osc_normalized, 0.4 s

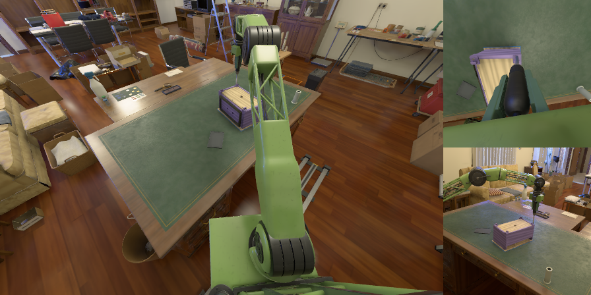R 1120 -26 295, 1 0 -100, 67 -74 1, 30. Base. Head -5 50. Camera 16 188 737, 64 -6 -77, -9 -100 0

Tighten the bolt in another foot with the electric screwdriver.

[-0.004, 0.008, 0.114, 0.000, 0.000, 0.000, 0.62, 0.000, 0.000, 0.000, 0.000, 0.000]
